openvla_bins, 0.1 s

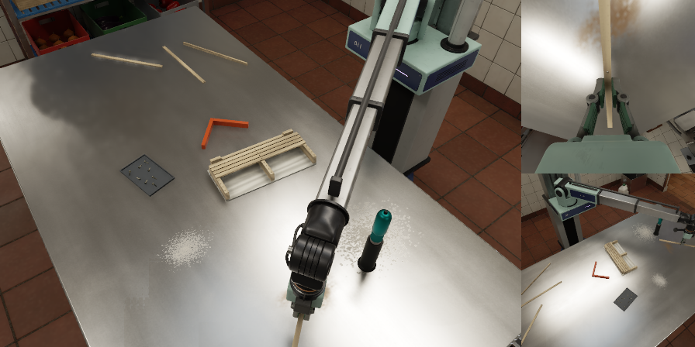R 91 302 937, -1 66 75, 97 20 -17, 11. Base. Camera 987, 0 -66 -75

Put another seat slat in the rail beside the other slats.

124 114 126 123 132 123 18 128 128 128
